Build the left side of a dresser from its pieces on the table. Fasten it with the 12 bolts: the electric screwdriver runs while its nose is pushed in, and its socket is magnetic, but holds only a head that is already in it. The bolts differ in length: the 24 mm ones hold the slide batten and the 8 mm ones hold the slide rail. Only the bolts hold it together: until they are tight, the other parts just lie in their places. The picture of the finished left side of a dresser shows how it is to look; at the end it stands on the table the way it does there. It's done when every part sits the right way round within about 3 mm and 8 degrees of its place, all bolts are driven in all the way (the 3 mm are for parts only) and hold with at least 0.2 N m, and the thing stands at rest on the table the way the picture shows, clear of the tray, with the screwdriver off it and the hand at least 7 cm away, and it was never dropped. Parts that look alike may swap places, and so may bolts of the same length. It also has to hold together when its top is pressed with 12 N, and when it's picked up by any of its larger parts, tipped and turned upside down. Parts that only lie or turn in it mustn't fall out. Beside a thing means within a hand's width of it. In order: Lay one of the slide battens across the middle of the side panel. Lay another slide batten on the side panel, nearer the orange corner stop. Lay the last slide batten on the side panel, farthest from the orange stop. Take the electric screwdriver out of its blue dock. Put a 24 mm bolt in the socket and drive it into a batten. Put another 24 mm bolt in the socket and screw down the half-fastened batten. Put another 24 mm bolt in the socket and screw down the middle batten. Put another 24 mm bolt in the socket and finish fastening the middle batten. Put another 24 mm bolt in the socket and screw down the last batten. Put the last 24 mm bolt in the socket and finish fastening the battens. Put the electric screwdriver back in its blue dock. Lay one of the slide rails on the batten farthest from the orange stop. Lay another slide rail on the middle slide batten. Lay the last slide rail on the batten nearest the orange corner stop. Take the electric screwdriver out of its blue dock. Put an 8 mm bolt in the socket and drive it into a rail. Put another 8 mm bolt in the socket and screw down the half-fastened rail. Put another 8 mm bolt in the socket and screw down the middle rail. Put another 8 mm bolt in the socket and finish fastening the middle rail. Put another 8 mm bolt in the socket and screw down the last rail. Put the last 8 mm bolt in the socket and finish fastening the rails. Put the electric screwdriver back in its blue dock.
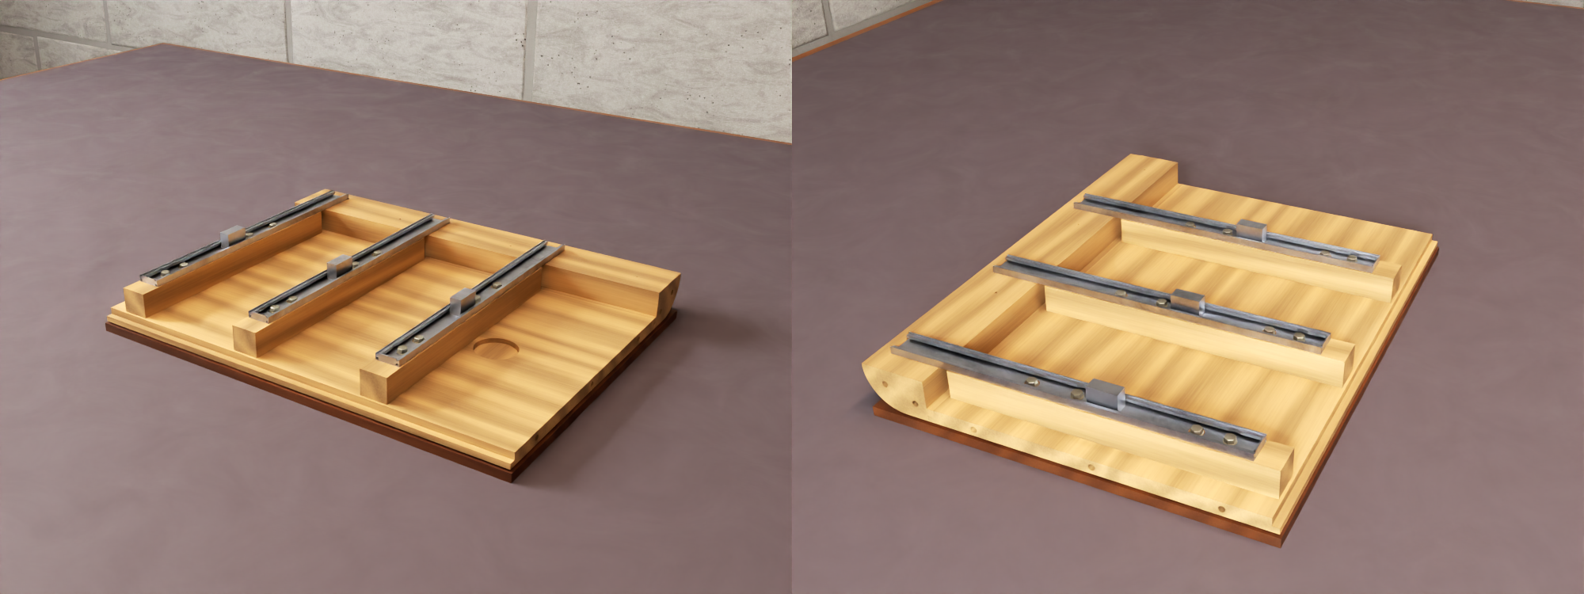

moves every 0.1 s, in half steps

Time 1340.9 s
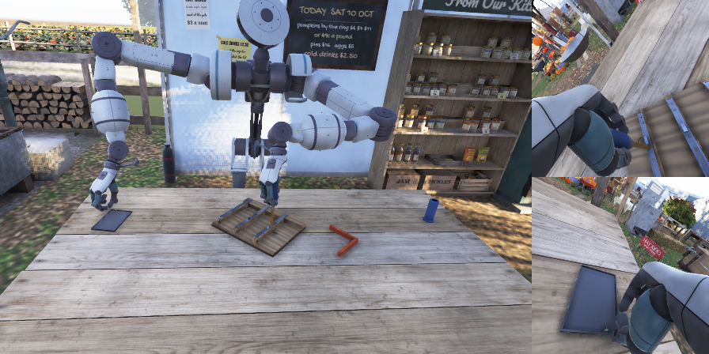C525 R346679536503600494457496410000t524546633i527571635m509554593e335527615 L520645513522597503535489593021t521469653i533426654m509428654e629582569

L500492500500494500500
L500492500
L500494500
hold
hold
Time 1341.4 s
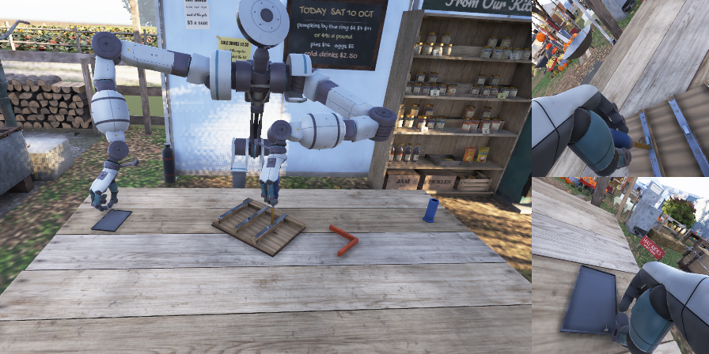C525 R346679536503600494457496410000t524546633i527571635m509554593e335527615 L520644513522597504533489594021t521469653i533426654m509428654e628582569

hold
hold
hold
hold
hold
hold
Lt501474492
hold
hold
hold
hold
hold
hold
hold
hold
hold
Li498513495
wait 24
Lm499511495
hold
hold
hold
hold
hold
hold
hold
hold
hold
hold
Li498513496
hold
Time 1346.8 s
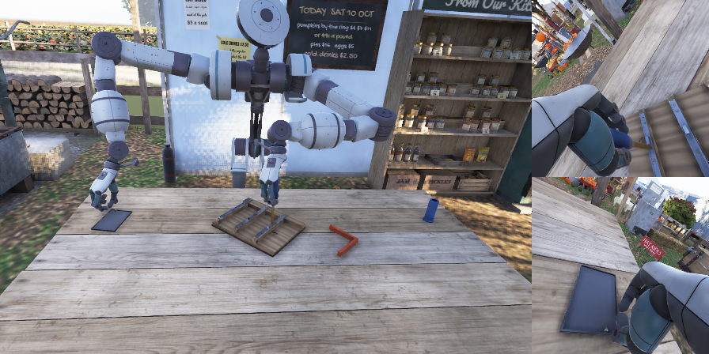C525 R346679536503600494457496410000t524546633i527571635m509554593e335527615 L520644513522597504533489594021t521469653i534426654m508428654e628582569

hold
hold
hold
hold
hold
Lt502474492
hold
hold
hold
hold
hold
hold
Li497513495
hold
hold
hold
hold
Lm500510495
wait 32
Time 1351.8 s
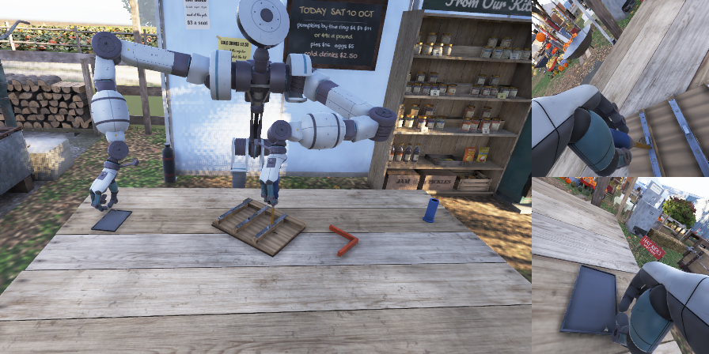C525 R346679536503600494457496410000t524546633i527571635m509554593e335527615 L520644513522597504533489594021t521469653i534426654m509428654e628582569

R501500498500496500500
R501498496500490500500
R503498493501484498500
R504496491501476498500
R505494487501470498500
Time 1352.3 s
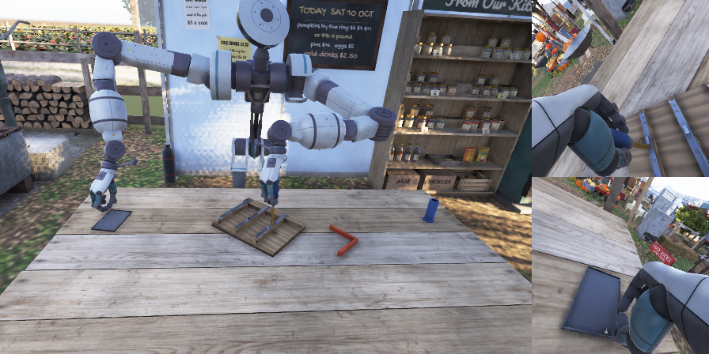C525 R346679535504600495467496406000t524546633i527571635m509554593e335527617 L520644513522597504533489594021t521469653i534426654m509428654e628582569

R506494485501464498500
R505494483501462496500
R505492483501460496500
R505492487501460498500
R504494489501464498500
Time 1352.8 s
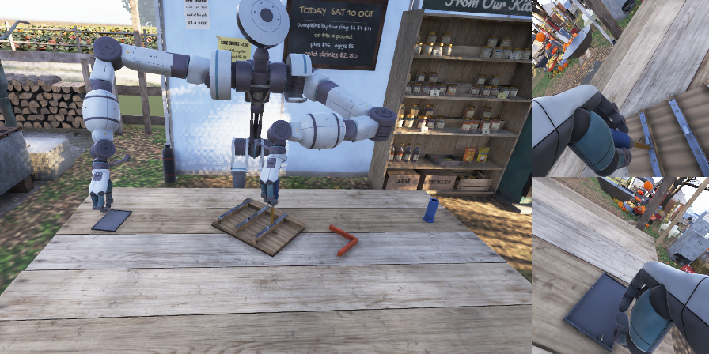C525 R348677531507600498504498400000t524546633i527571635m509554593e332532625 L520644513522597504533489594021t521469653i534426654m509428654e628582569

R503498493501466498500
R503498493501464498500
R505498493500460500500e492546527
R504500495500460500500
R504502500500460500500
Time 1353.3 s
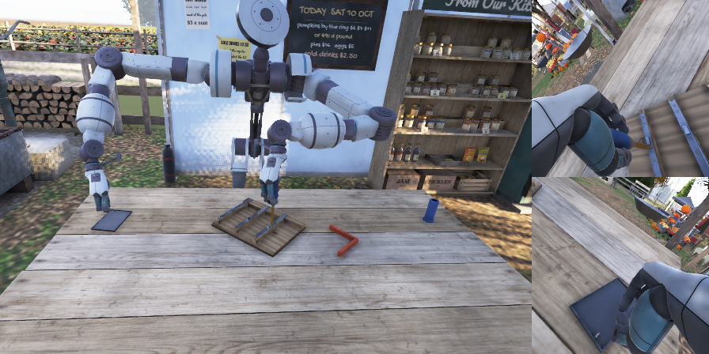C525 R349676530507600501534498406000t524546633i527571635m509554593e329543633 L520644513522597504533489594021t521469653i534426654m509428654e628581569

R504500500502460501500
R503496499501460503500
R502498501501460503500
R502500501502460501500
R500498500502460501500
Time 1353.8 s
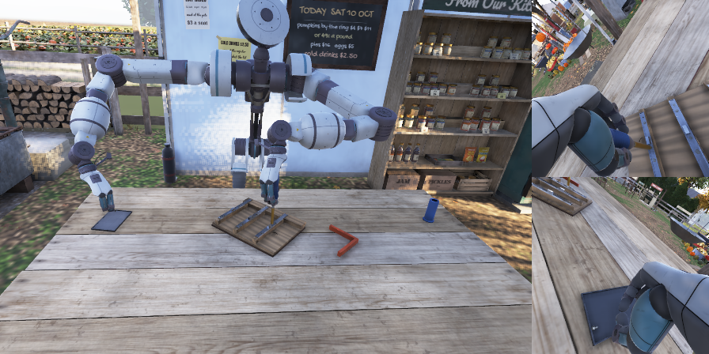C525 R350676530504600503568499427000t524546633i527571635m509554593e329551632 L520644513522597504533489594021t521469653i534426654m509428654e628581569

R497498501501460503500
R497496501503460503500
R499498504504460501500 Lt502474493
R497498503504462501500
R496500505503464503500
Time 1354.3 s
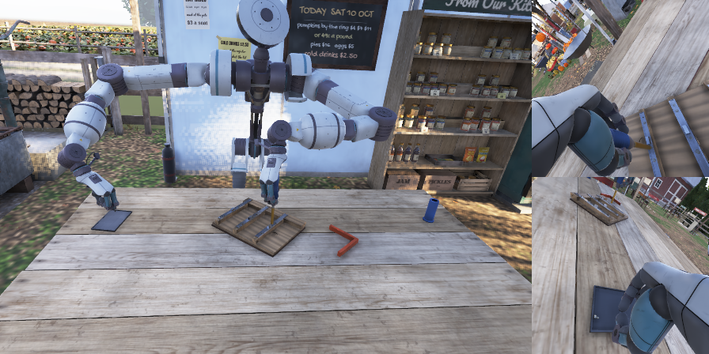C525 R349676531501600505588501452000t524546633i527571635m509554593e330561630 L520644513522597504533489594021t521469653i534426654m509428654e628581569

R497502501501470503500
R497508501501476503500
R500516500502486501500
R499518497
R499514497
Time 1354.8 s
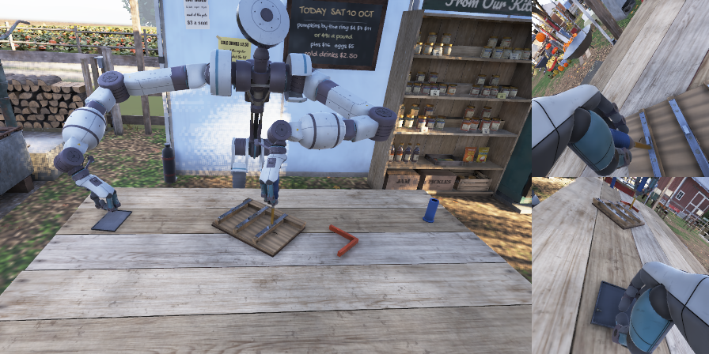C525 R349679531499600506595503468000t524546633i527571635m509554593e331569628 L520644513522597504533489594021t521469653i534426654m509428654e628581569

hold
hold
R501500503
hold
hold
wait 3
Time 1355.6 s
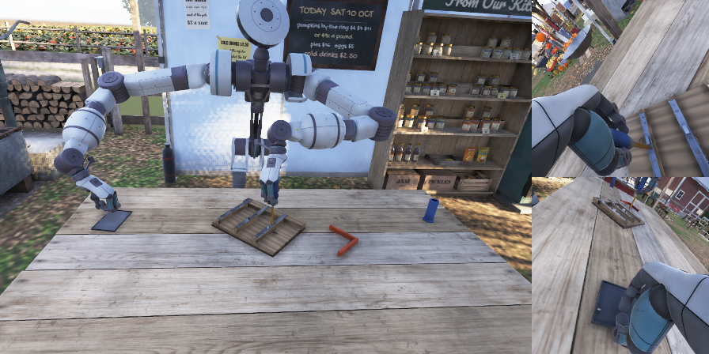C525 R349679531499600506595503468000t524546633i527571635m509554593e331569628 L520644513522597504533489594021t521469653i534426654m509428654e628581569

hold
Lm499510496
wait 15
R503506508
R509512521
R512518530
R512518535
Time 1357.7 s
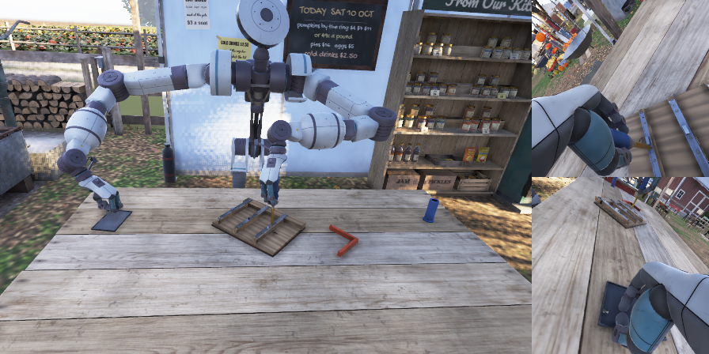C525 R350681533499600506595503468000t524546633i527571635m509554593e330567629 L520644513522597504533489594021t521469653i534426654m509428654e628581569

R508518529
R506514517
R502512505
R502512501
hold
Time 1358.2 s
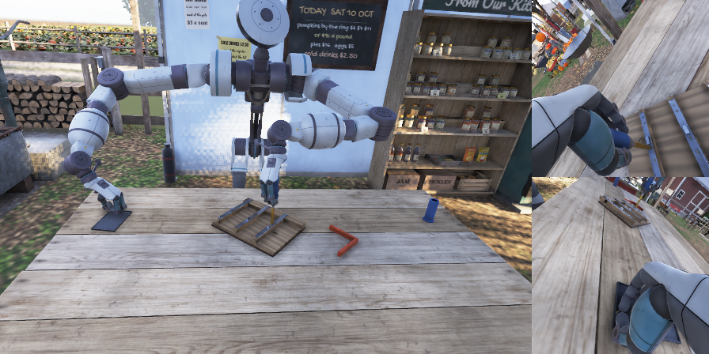C525 R351685538499600506595503468000t524546633i527571635m509554593e330566630 L520644513522597504533489594021t521469653i534426654m509428654e628581569

hold
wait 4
Rt499502501i500498501
Rt500504500i501496500
Rt500504500
R499504504t500500499i500499500
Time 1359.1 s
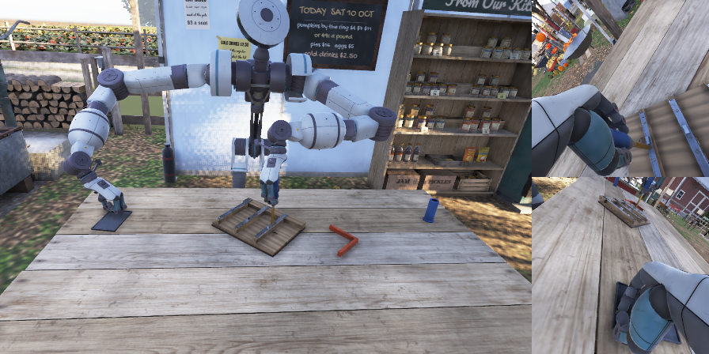C525 R351685538499600506595503468000t524549633i528568635m509554593e330566630 L520644513522597504533489594021t521469653i534426654m509428654e628581569

R499504508t500500499m500500499
Rm500500498
Rt501501500
hold
R499504502
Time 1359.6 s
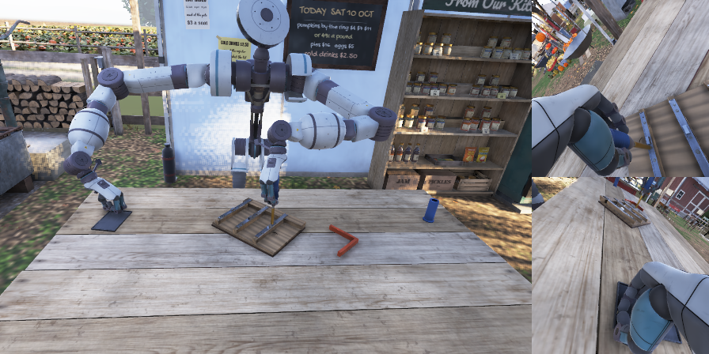C525 R351685539499600506595503468000t523549633i528568635m509554591e330566630 L520644513522597504533489594021t521469653i534426654m509428654e628581569

Rt501500500
R497504501
R498504499
R496504499m500500499
hold
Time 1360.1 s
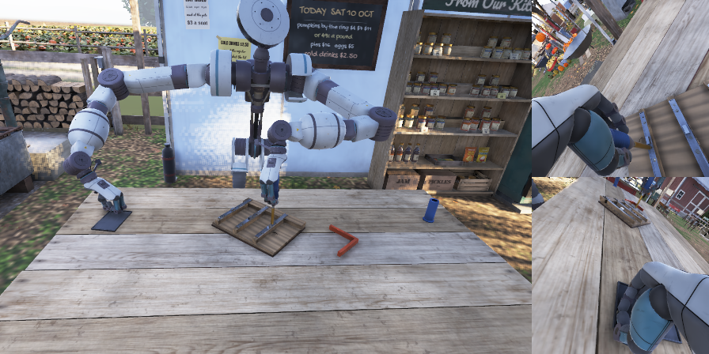C525 R351685538499600506595503468000t524549633i528568635m509554591e330566630 L520644513522597504533489594021t521469653i534426654m509428654e628581569

R498504499
hold
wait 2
Rt500501500i500499500
Rt500503499i500498499m500500498
Rt501504499i501497499m500500496
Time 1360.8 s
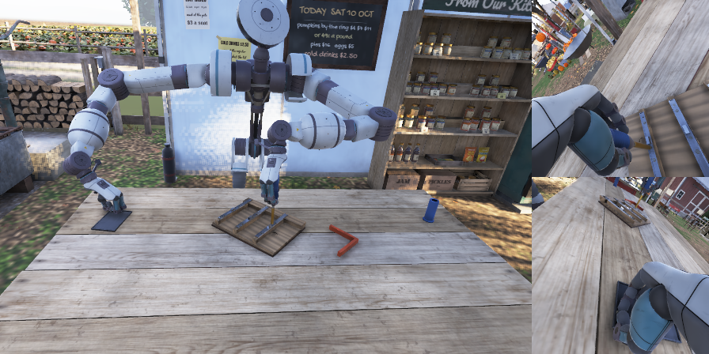C525 R351685538499600506595503468000t524550632i528567634m509554590e330566630 L520644513522597504533489594021t521469653i534426654m509428654e628581569

hold
Rt500502500i500498500m500500496
R499502502m500500496
R500500500
R500498500t501502499m500501498
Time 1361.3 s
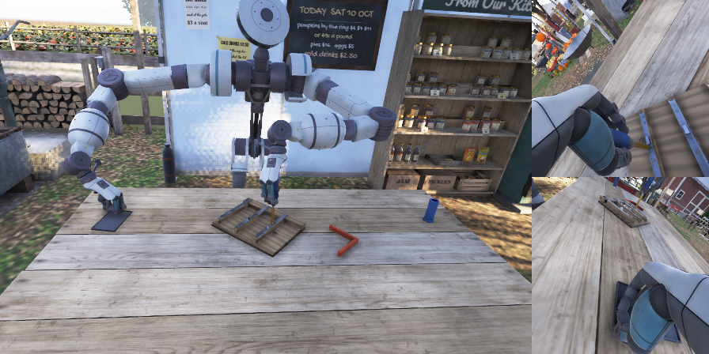C525 R351685538499600506595503468000t524551633i528567635m509554583e330566630 L520644513522597504533489594021t521469653i534426654m509428654e628581569

R500496500i501497499
R500494500
R500494500
hold
Rt500503499
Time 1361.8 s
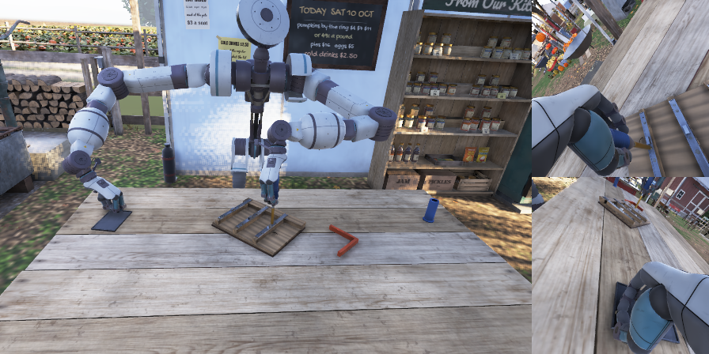C525 R351684538499600506595503468000t524550633i528566635m509555583e330565630 L520644513522597504533489594021t521469653i534426654m509428654e628581569

hold
hold
hold
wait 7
Rt501503498
hold
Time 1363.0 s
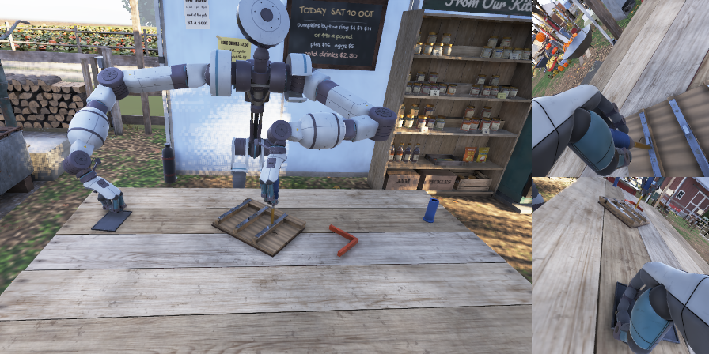C525 R351684538499600506595503468000t524551633i528566635m509555583e330565630 L520644513522597504533489594021t521469653i534426654m509428654e628581569

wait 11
Lt501474492
hold
hold
hold
Rt501503499
hold
hold
hold
R500498500 L500496500
R501484503 L500484500
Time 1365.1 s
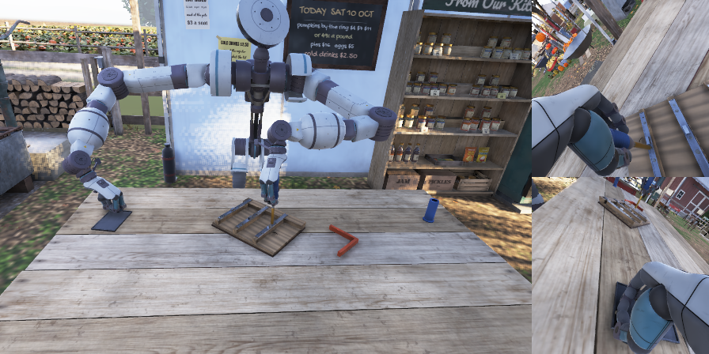C525 R351684538499600506595503468000t524551633i528566635m509555583e330565630 L520644513522597504533489594021t521469653i534426654m508428654e628581569

R501466503 L499468502
R506444500501504498500 L485454500500506500500
R515430495503508493500 L463448500502512501500
R529432488505514483500 L432448499502520501500e458474460
R539444483508520475500 L408452498500528500500
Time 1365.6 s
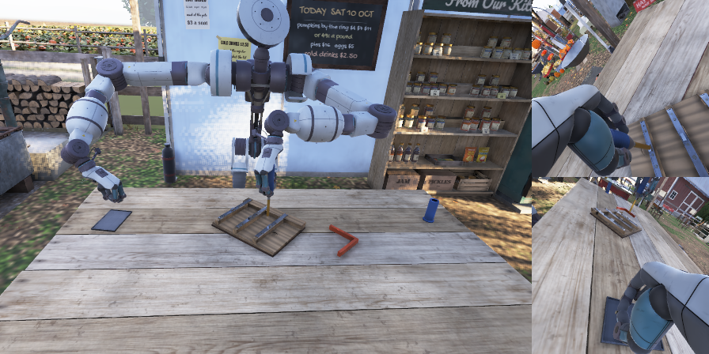C525 R355670537504600507593499463000t524551633i528566635m509555583e329555631 L513634513522598503540488591021t521469653i534426654m508428654e624577564

R547452480510524470500 L395458499500532500500e431478447
R549450479509526467500i500497498 L392460500500532500500
R553452480509526467500 L395460499500532500500
R552452482508526469500 L398458496499532502500e428478459
R552454482508526469500 L402458498499534502500
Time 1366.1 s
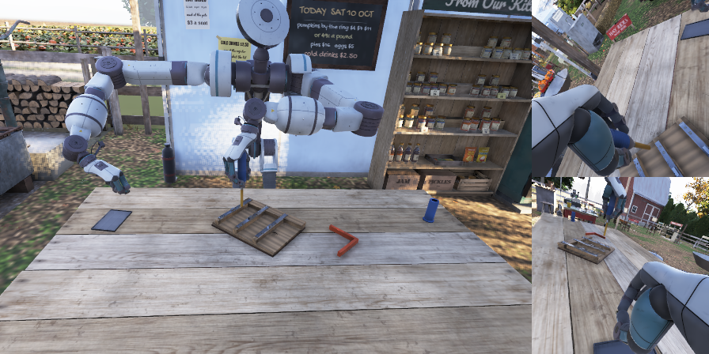C525 R369657533532594512579480443000t524551633i528566635m509555583e329553631 L486624512522597496564488576021t521469653i534426654m508428654e605572551

R552458482510526470500 L402460502499534502500
R552468484513526468500 L402458502499532502500e428478469
R550474483514526469500 L403456500499532502500
R552480482514524469500 L403456500500532500500
R555484481516524470500 L401460499500532500500e421478477
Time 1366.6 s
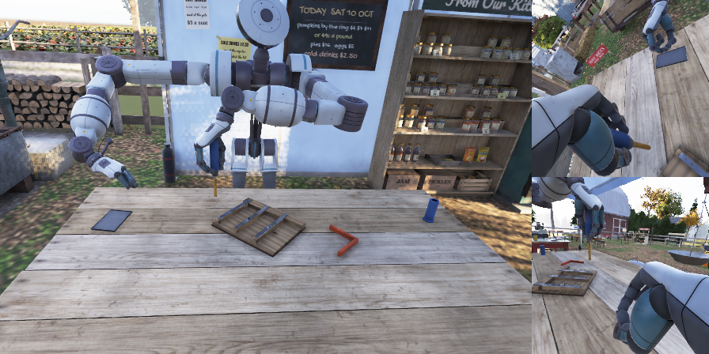C525 R382649529556582513560471426000t524551633i528566635m509555583e329553631 L464614511520597490582488556021t521469653i534426654m508428654e586566543

R554486483516522470500 L401462499499532502500
R552488482516522470500 L406462499499530502500
R552490484518522471500 L421472499501526503500
R552490484518522471500 L437482496499520502500e447490492
R554494483518522471500 L465500497499512502500
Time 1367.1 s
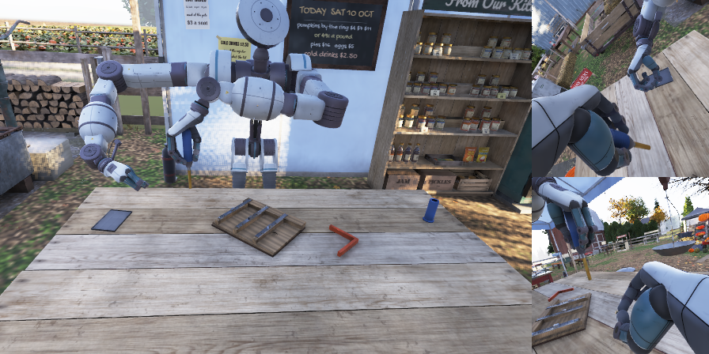C525 R396644524577563511536472411000t524551633i528566635m509555583e329558631 L440606510517597486594488533021t521469653i534426654m508428654e567562539

R555498481520522471500 L488512497
R554502483522520472500 L501514498
R554506483522520472500
R552512482524518473500
R552518482524518471500 Lt502474493
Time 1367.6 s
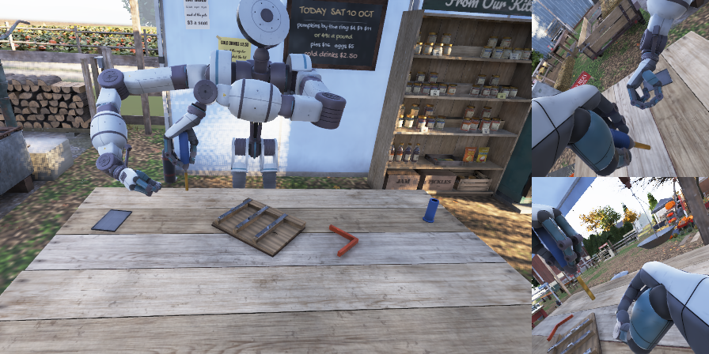C525 R412644519593537506512486402000t524551633i528566635m509555583e330568630 L437608510516598485595489530021t521469653i534426654m508428654e566563539

R552520482524518471500
R555520485526518474500
R557518486526516474500
R557518486526516474500 L502498501t502474492
R553516485522516477500e514544493
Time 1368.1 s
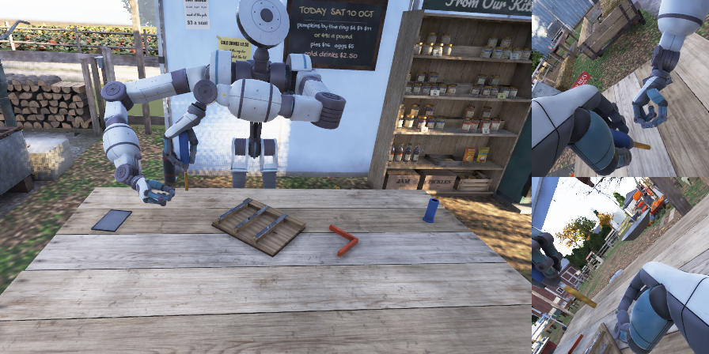C525 R427648515599513498497508400000t524551633i528566635m509555583e333582628 L437608510516598485595489530021t521469653i534426654m508428655e566563539

R549508485519514480500
R548494489511510487500
R548484493507506494500
R541476495
R527482496
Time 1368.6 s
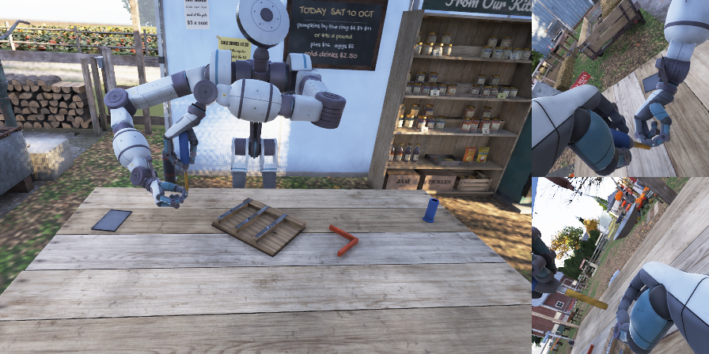C525 R439646512600503491491519402000t524551633i528566635m509555583e336589627 L437608510516598485595489530021t521469653i534426654m508428655e566563539

R514492497500500500500
hold
R500500500
hold
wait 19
L501498503
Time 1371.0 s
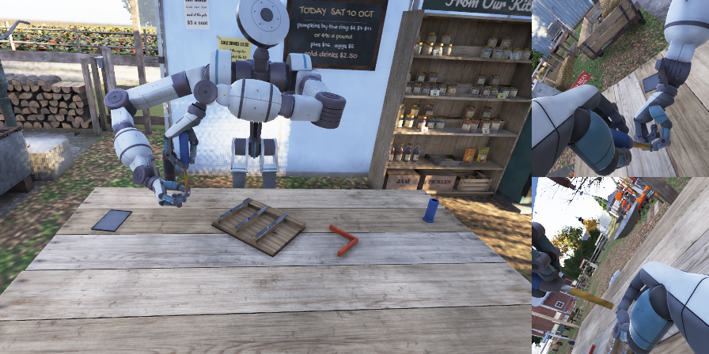C525 R441645511600503491491519402000t524551633i528566635m509555583e336589627 L437608510516598485595489530021t521469653i534426654m508428655e566563539

L504500506
L506502507
L507504505
R500498500 L505504504
L504506501
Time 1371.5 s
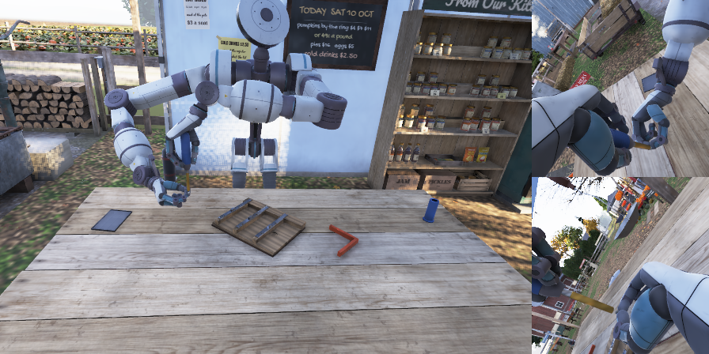C525 R441645511600503491491519402000t524551633i528566635m509555583e336589627 L439609511516598485595489530021t521469653i534426654m508428655e567564539

L500504500
L500504500
L500502500
L502502501
L500502500
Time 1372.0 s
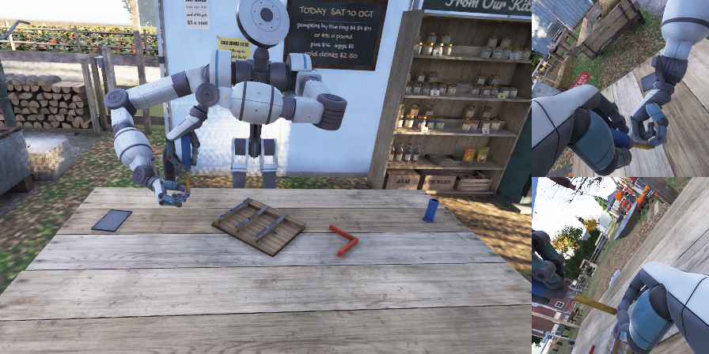C525 R441645511600503491491519402000t524551633i528566635m509555583e336589627 L439610511516598485595489530021t521469653i534426654m508428655e568565539

L500502500i497514495
hold
hold
hold
hold
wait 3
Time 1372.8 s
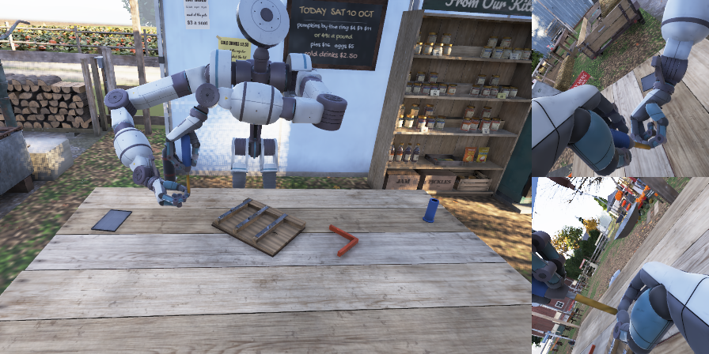C525 R441645511600503491491519402000t524551633i528566635m509555583e336589627 L439611511516598485595489530021t521469653i533426654m508428654e567565539

hold
hold
hold
hold
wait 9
L500502500
